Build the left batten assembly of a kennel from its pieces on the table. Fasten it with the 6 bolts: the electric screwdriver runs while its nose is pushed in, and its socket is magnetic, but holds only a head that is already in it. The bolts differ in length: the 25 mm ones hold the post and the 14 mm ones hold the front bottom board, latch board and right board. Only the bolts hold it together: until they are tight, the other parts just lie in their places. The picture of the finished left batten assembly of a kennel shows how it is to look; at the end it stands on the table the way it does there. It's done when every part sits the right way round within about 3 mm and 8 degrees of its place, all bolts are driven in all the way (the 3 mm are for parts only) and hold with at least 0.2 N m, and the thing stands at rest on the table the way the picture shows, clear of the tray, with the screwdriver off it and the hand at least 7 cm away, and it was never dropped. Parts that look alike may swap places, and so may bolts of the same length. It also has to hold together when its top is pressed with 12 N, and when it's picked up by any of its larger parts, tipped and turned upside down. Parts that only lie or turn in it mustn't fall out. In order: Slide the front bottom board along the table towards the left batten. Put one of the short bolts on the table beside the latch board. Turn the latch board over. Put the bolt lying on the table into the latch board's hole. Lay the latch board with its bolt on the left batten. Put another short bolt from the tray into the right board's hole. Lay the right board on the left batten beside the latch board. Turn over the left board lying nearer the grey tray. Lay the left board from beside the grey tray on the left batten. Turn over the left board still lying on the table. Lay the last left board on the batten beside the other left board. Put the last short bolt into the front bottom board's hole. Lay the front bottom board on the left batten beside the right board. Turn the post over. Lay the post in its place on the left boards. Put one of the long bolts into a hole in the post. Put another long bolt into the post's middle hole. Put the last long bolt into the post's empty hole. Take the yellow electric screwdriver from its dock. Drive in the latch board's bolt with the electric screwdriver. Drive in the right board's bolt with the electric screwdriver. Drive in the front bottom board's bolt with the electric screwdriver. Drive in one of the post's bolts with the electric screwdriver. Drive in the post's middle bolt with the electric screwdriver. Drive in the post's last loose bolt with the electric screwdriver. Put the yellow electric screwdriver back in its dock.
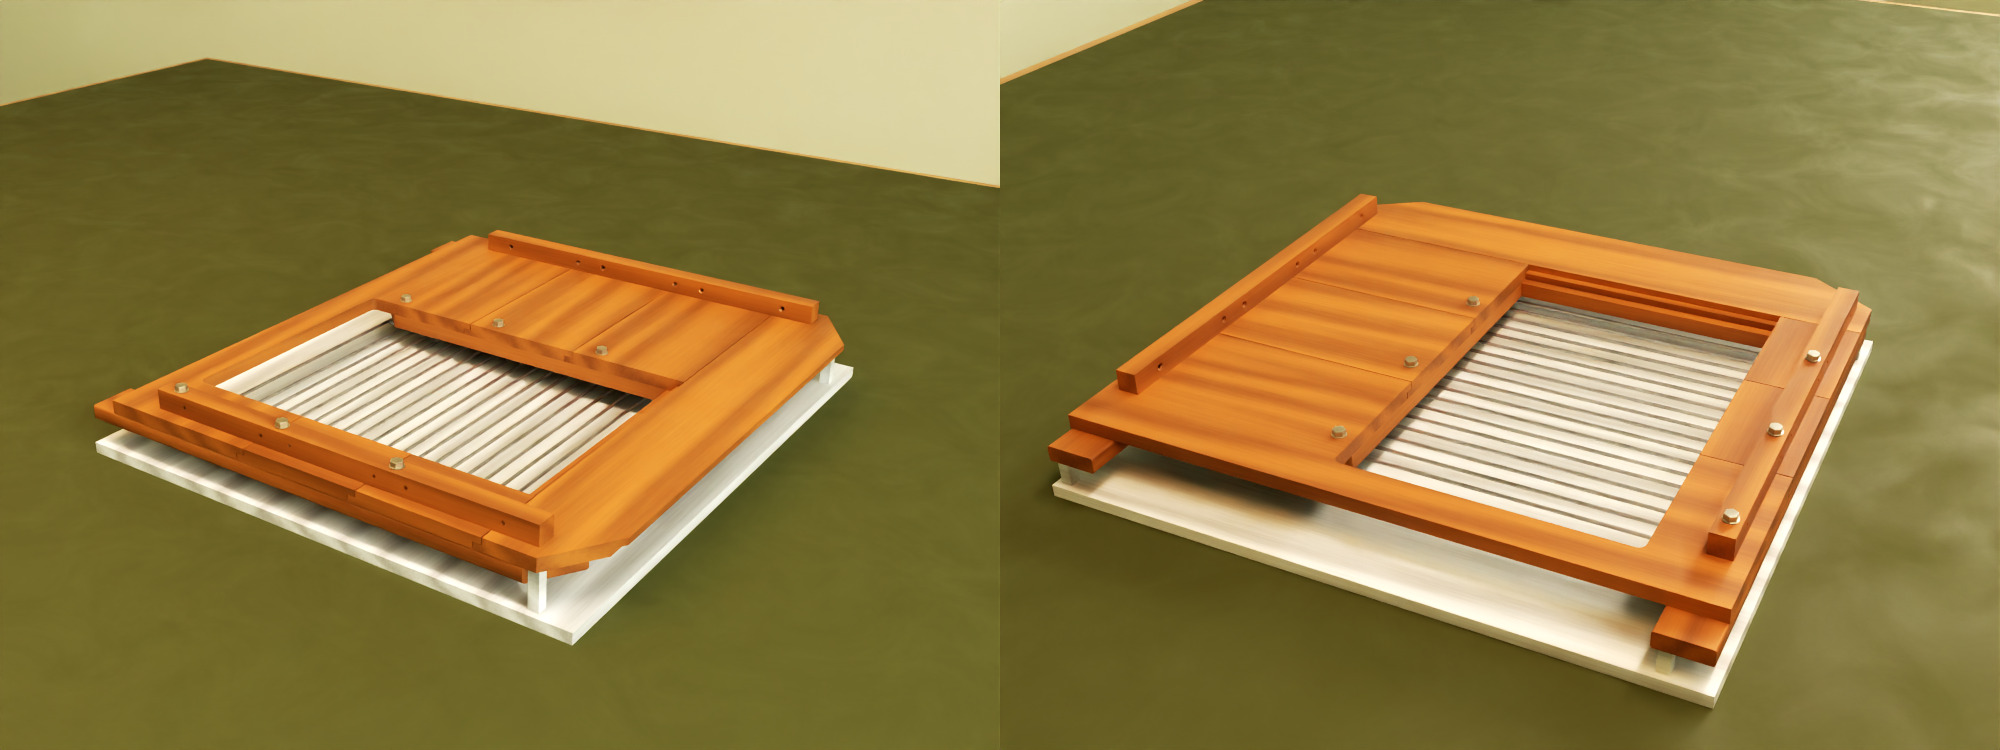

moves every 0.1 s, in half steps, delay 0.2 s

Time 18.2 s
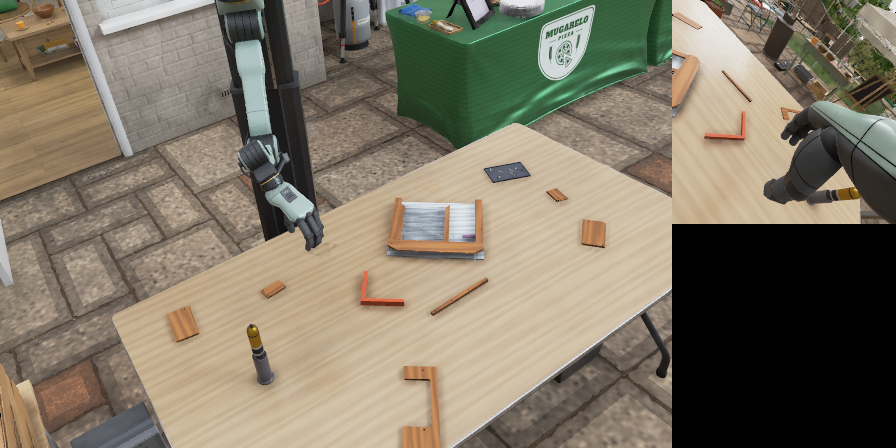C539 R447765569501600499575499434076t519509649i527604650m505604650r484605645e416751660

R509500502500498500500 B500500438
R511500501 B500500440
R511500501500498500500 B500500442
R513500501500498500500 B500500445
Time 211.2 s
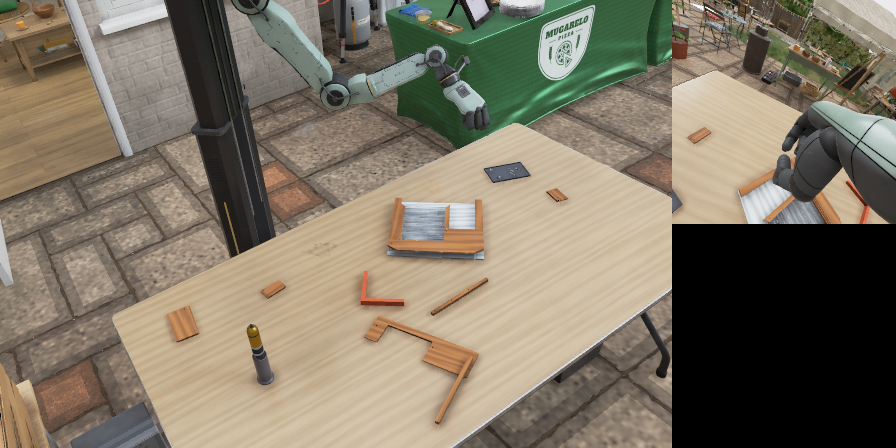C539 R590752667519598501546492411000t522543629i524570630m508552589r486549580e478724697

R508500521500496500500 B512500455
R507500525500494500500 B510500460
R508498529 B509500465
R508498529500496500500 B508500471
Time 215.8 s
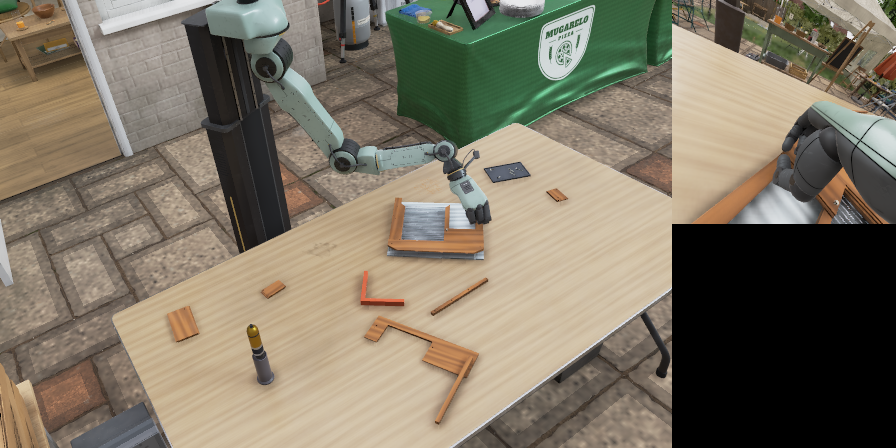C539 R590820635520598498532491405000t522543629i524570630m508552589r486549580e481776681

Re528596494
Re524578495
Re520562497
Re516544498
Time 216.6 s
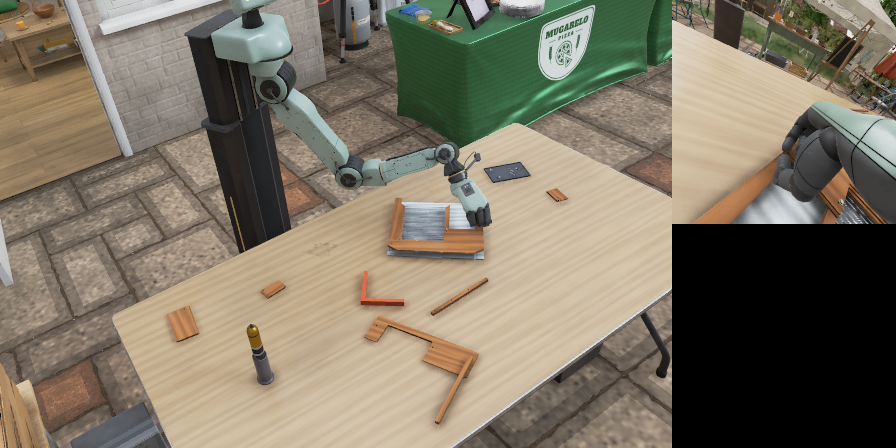C539 R590822635519598498531492405000t522543629i524570630m508552589r486549580e485793680

R502502506
R507498517500498500500
R514494534500494500500
R521490552500490500500
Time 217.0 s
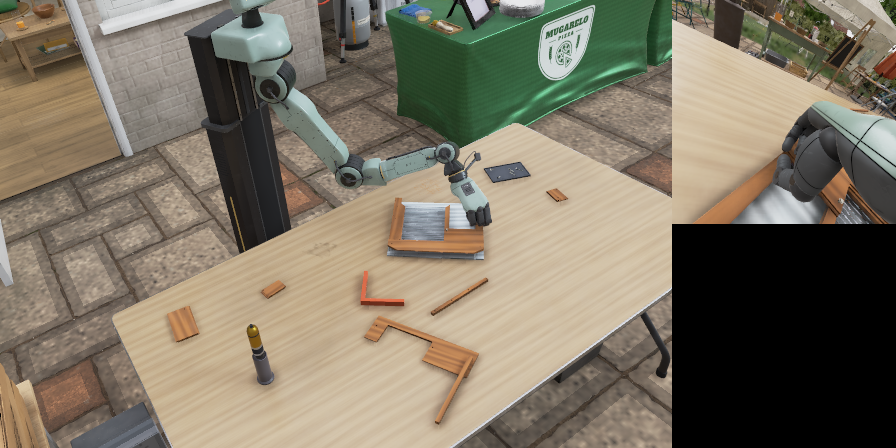C539 R591822636519598498531492405000t522543629i524570630m508552589r486549580e485792680

R528488571500488500500
R536486583500486500500
R540488591500484500500
R538492593500484500500
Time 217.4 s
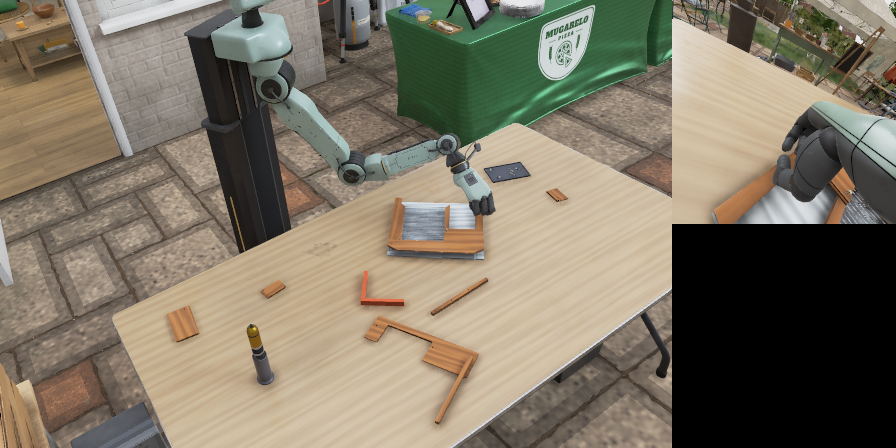C539 R596819649519598499539492408000t522543629i524570630m508552589r486549580e487791684

R536496594500484500500
R538498593502484499500
R538504593502484499500
R538506593500484500500
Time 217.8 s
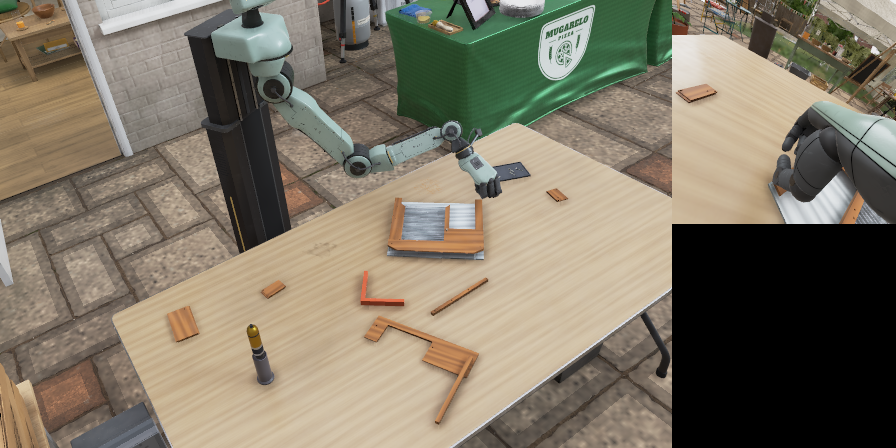C539 R603818667519598501548491413000t522543629i524570630m508552589r486549580e491789691

R538510593500484500500
R536512592502484499500
R532520585502484499500
R529526573502488499500
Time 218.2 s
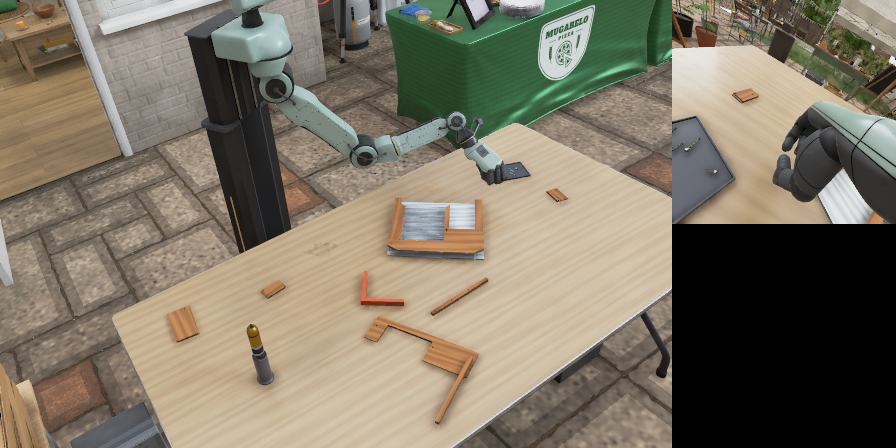C539 R612820691518598503560492420000t522543629i524570630m508552589r486549580e496784699

R521530554502492499500
R514530534500494500500
R506526515499496498500
R501518504
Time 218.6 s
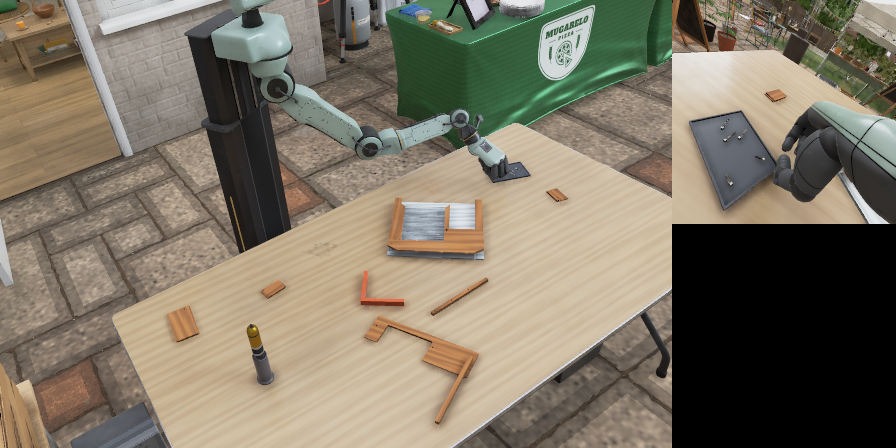C539 R617825705517598505566493425000t522543629i524570630m508552589r486549580e501780705

R500512500
hold
hold
hold
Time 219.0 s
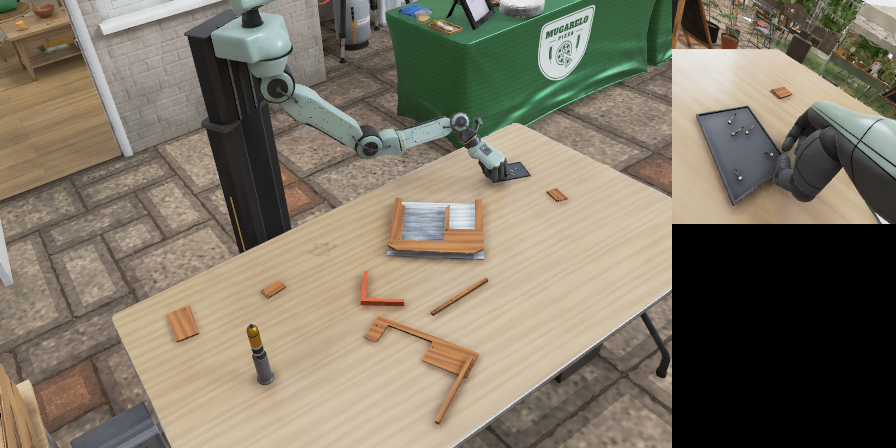C539 R618829707518598505567492426000t522543629i524570630m508552589r486549580e501779706

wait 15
R501502502500498500500
R504504505500496500500
R509506510500492500500
R516508514502488499500
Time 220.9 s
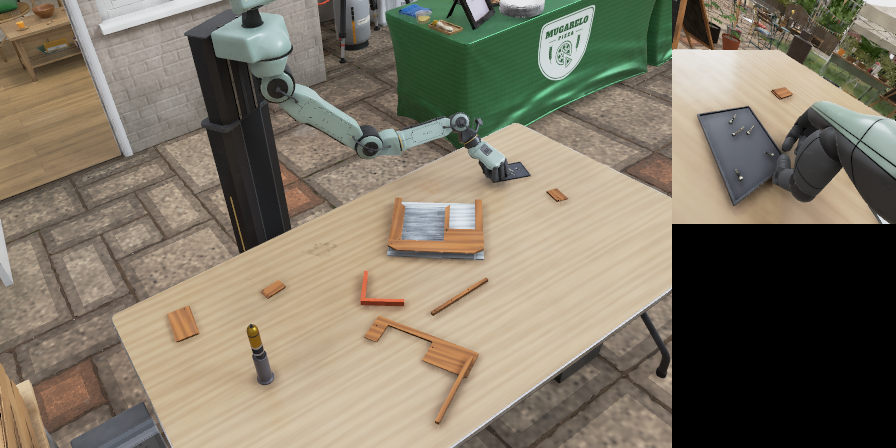C539 R619830707518598506568492427000t522543629i524570630m508552589r486549580e501779706

R516510514502486499500
R511510509500490500500
R505510505500494500500
R503508503
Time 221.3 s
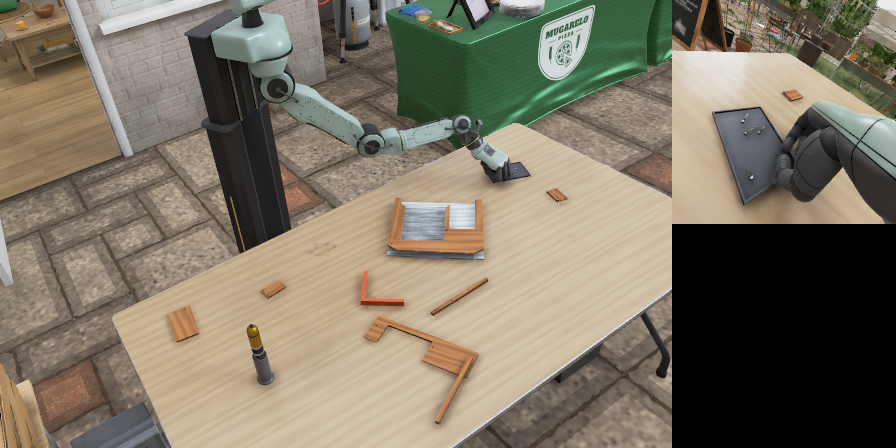C539 R622832710517598508574492433000t522543629i524570630m508552589r486549580e502778706

R500506500
R500504500
hold
R500504500
hold
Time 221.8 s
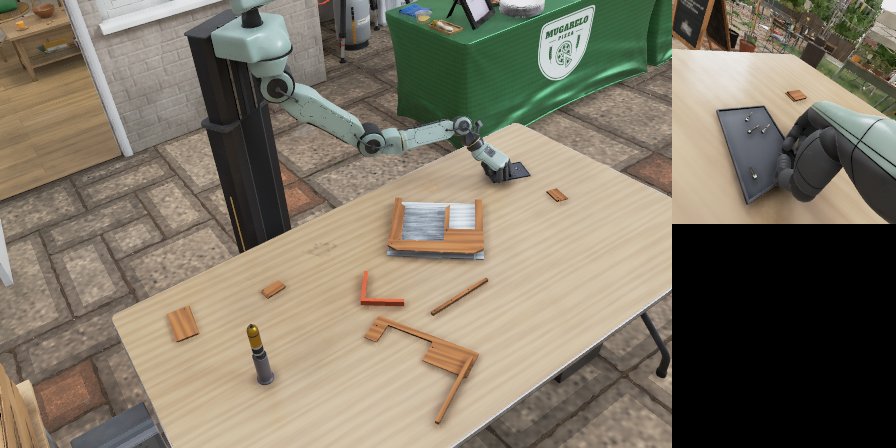C539 R622833711517598508575493434000t522543628i524570630m508552589r486549580e503777706

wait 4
Rt500502500i500498500
Rt500505500i500495500
hold
Rt500504500i500495500
Rt500504500i500496500
Rt500501500i500499500
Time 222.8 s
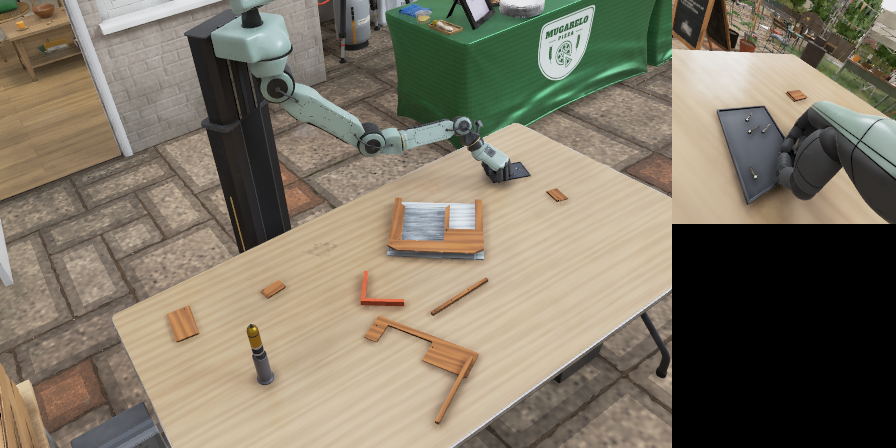C539 R622833711517598508575493434000t522546628i525567631m508552589r486549580e503777706

Rt500501499i500498499m500500499r500500498
Rt500501499m500500497r500500497
Rm500500496r500500496
hold
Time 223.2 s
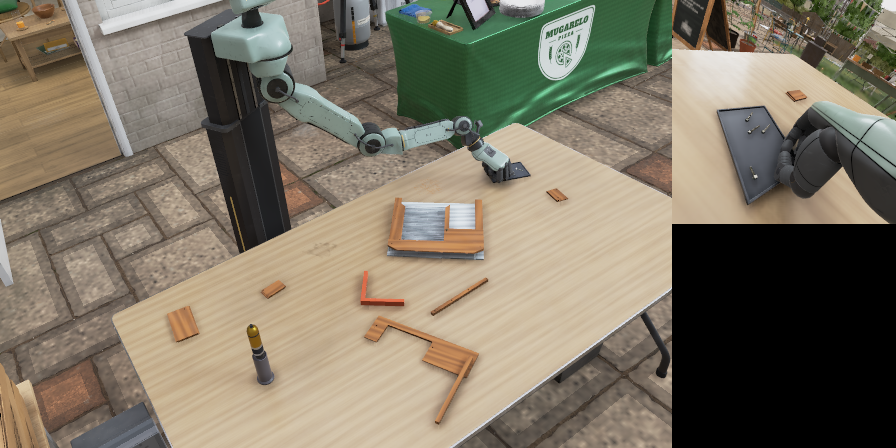C539 R622833711517598508575493434000t522548628i525564631m508552589r486549579e503777706

Rm500500497r500500498
hold
Rm500500499
R499500498
R498492499m500500501
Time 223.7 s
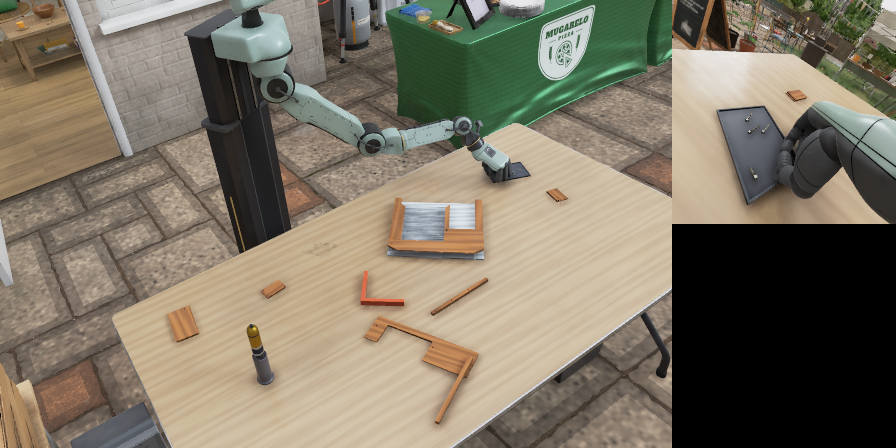C539 R622833711517598508575493434000t522548628i525564631m508552584r486549575e503777706

R497486497r500500501
R489478489m500500501
R482474480m500500501
R481478478r500500501
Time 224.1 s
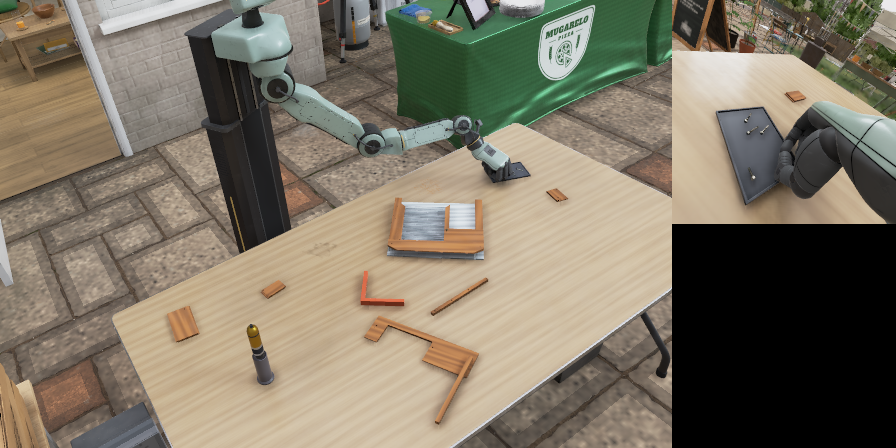C539 R622831710517598508575493434000t522548628i525564631m508552584r486549575e503777706

R484484481m500500501
R491494490
Rm500500501
R500500500
